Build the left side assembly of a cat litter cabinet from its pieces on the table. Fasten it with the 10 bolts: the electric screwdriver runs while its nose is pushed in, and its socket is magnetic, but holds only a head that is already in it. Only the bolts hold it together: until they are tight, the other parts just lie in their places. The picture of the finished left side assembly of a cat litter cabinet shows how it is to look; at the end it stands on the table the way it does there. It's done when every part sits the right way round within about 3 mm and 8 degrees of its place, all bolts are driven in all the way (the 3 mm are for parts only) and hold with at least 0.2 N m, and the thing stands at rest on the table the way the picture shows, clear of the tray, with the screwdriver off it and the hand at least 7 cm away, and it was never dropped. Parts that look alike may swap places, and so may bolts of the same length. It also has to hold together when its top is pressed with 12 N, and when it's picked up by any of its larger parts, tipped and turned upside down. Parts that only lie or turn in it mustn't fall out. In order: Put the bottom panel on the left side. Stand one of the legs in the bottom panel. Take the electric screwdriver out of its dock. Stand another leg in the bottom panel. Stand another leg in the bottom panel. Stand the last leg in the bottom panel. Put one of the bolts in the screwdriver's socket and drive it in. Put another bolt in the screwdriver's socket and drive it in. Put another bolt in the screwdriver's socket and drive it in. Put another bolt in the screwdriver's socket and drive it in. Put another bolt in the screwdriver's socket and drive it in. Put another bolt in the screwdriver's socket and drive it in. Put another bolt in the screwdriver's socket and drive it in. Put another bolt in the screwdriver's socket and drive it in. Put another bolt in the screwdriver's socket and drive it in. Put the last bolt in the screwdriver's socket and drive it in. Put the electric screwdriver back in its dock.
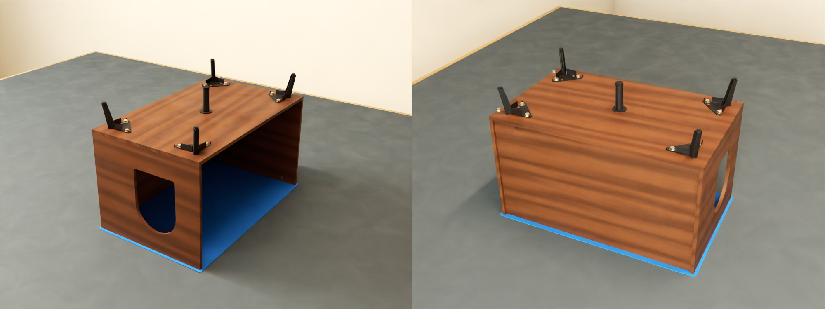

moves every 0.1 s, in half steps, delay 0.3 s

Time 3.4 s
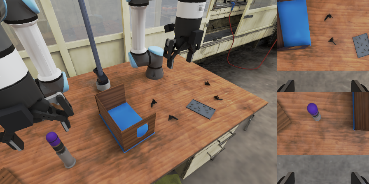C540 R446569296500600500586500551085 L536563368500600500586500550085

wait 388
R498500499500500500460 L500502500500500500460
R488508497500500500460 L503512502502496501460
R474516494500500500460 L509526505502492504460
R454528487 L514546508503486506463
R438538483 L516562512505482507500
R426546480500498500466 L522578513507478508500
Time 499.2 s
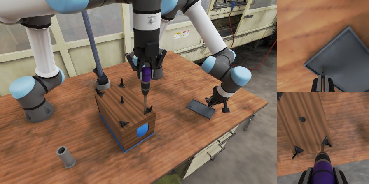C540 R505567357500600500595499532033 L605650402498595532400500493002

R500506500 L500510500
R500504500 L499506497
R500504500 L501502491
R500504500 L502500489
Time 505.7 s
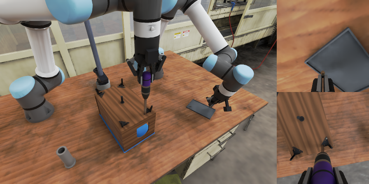C540 R505572357500600500595499532033 L605648401496595532401500488002

hold
hold
hold
hold
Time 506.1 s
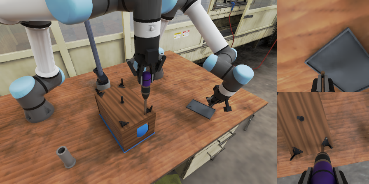C540 R505572357500600500595499532033 L605648401496595532401500489002

hold
hold
hold
L500494500
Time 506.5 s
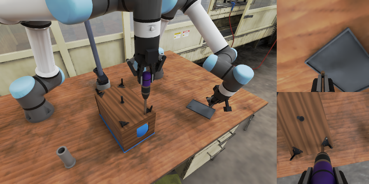C540 R505572357500600500595499532033 L605648401496595532401500489002

L496480500499500502500
L487466499495504504500
L469458498488508505500
L450456499482514508500
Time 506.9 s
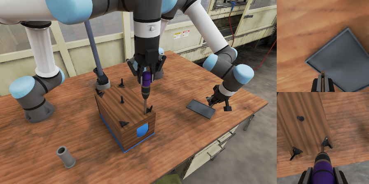C540 R505572357500600500595500532033 L604646401496595532401500489002

L438456499477518512500
L431460499475518515500
R500506500 L428464500473518514500
L426466501473520514500
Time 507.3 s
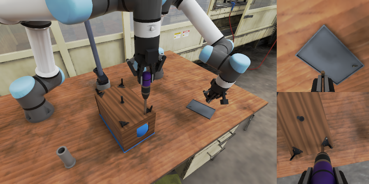C540 R505572357500600500595499532033 L595637401493598520400493499002

L427468499473520514500
L427470499472520516500
R500506500 L428472497472520516500
L428474497473520514500
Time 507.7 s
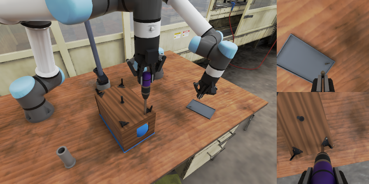C540 R505572357500600500595499532033 L579629401485599502402485516002

L427474499472520516500
L426474501472520516500
R500506500 L427474499473518514500
L427474499473520514500
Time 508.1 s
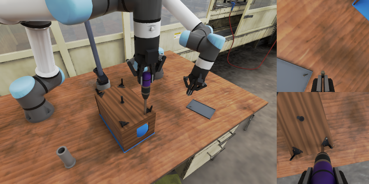C540 R505572357500600500595499532033 L563623401474595485408480534002

L427476499472520516500
R500506500 L427476499472520516500
L429478498472520516500
L428478500473520514500
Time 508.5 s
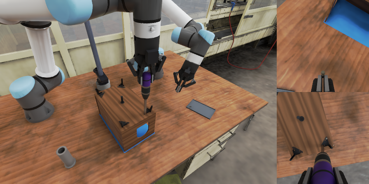C540 R505572357500600500595499532033 L547618401461588471416480551002

R500506500 L426478501472520516500
L427478502472520516500
L427480502472520516500
R500506500 L426480501473522514500
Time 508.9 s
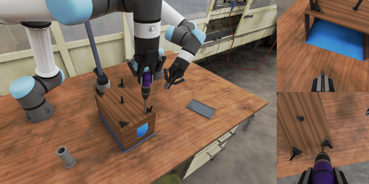C540 R505572357500600500595499532033 L531613401448576461427484566002

L427480499473522514500
L430480501475520515500
L439482501478516515500
R501508498 L452486500481514512500
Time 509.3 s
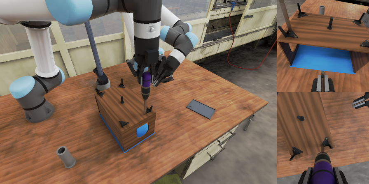C540 R505572357500600500595499532033 L515608401435562457440492579002

L465490500486510508500
L478494501493506505500
L491498499496504502500
R500506500
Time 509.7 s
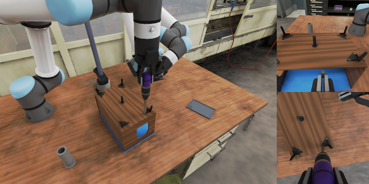C540 R505573356500600501595500532033 L504605401426550456448499586002

L500500500
hold
hold
hold
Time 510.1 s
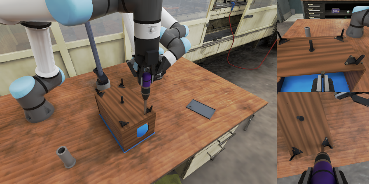C540 R505573357500600501595499532033 L503605401425549456450500586002

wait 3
R500502500
R500492500
R500480500
R500466500
R500454500
R502454501
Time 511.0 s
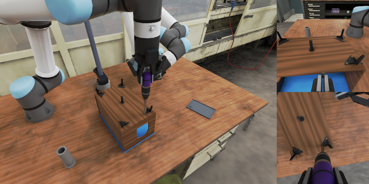C540 R505572356500600501595499532033 L503605401425549456450500586002

R502458501
R500466500
R500478500
R500490500
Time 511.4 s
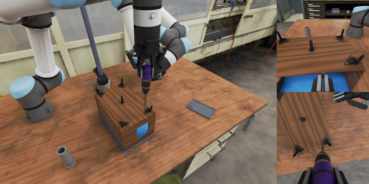C540 R505563357501600500595499532033 L503605401425549456450500587002

hold
hold
hold
hold
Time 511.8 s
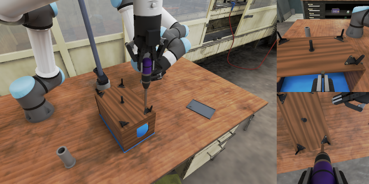C540 R505559357500600500595499532033 L503605401425549456450500587002

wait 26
R499492502
R499480506500502500500
R498470520
R495464536500504500500
R493462556500506500500
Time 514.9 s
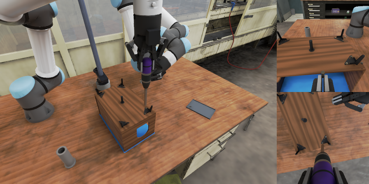C540 R505557357501600500595499531033 L503605401425549456450500586002

R492460574500506500500
R490466585500508500500
R491472587500508500500
R490480589500508500500
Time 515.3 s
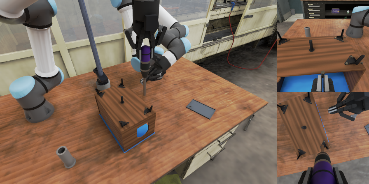C540 R504549369500600500596499528033 L503605401424549456450500587002

R490486589500508500500
R490496580501508498500
R491506567503506499500
R493514547502504501500
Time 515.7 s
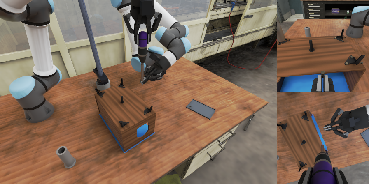C540 R502545388501600499598500522033 L503605401424549456450500587002

R497520526
R498516511500502500500
R499506502
hold
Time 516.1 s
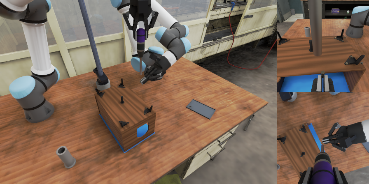C540 R500548399500600500598500518033 L503605401424549456450500587002

hold
hold
hold
hold
hold
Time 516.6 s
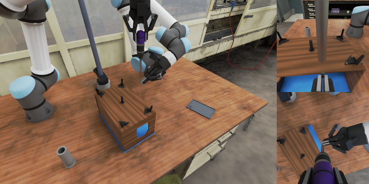C540 R500549399501600500598499518033 L503605401425549456450500586002

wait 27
R500500500
R500506500
R500514500
R500518500
R499520502
R499520502
R500518500
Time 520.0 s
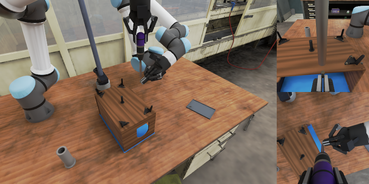C540 R500552399501600500598499518033 L503605401425549456450500587002

R500512500 L500498500
R500506500
R500502500501494498500
R500500500500488500500
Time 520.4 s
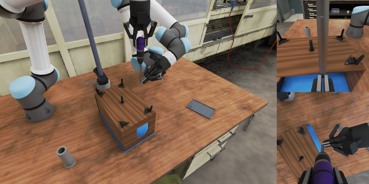C540 R500556399501600500598499518033 L503605401424549456450500586002

R500498500500500500500
R500498500500520500500
hold
R500500500500496500500
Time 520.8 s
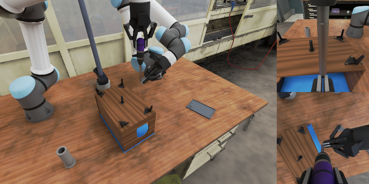C540 R500557400501600500598499521033 L503605401425549456450500586002

R500500500500490500500
hold
hold
hold
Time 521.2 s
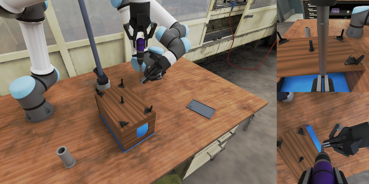C540 R500557400501600500598499517033 L503605401425549456450500586002

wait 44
L500500500500500500506
hold
hold
hold
R498496499
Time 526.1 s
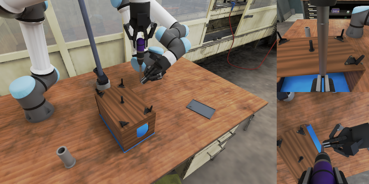C540 R500557399501600500598499518033 L503605401425549456450500586011

R490492494 L512500507
R481484484 L526500515
R474476466 L536502518492506493500
R468474447 L539506516485514486494
